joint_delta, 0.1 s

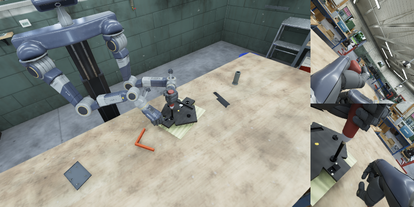R joints -38 39 -24 61 -3 -66 32, 462 217 116, -1 0 -100, 87 50 -1, 1, tips 18 35 106, 18 59 108, 6 44 74, -10 40 66, -21 39 60. L joints 34 8 14 81 98 -86 -1, 465 281 277, 27 -95 14, -96 -28 -9, 0, tips 36 -63 102, 20 -35 72, 5 -34 71, -9 -31 65, -22 -30 63. Torso joints 650. Base. Camera 1007 -14 829, -67 30 -68, 51 85 -12

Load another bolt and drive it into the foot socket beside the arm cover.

R500500500500500500500501t500499500i500499500m500500500r500501499l500500500 L500501500497498499496501t498498499i501491484m500488488r498487489l500491484 B500500500
